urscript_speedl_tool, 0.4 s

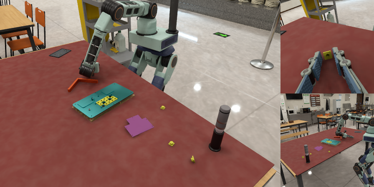R -318 653 1317, -6 34 94, 100 0 6, 29. Base. Camera 671, 0 56 83, 100 1 0

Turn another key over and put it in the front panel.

speedl(in_tool([-0.001, -0.001, 0.005, 0.00, 0.00, 0.00]), a=5)
rq_move(230)
set_base([0.000, 0.000, 0.000])
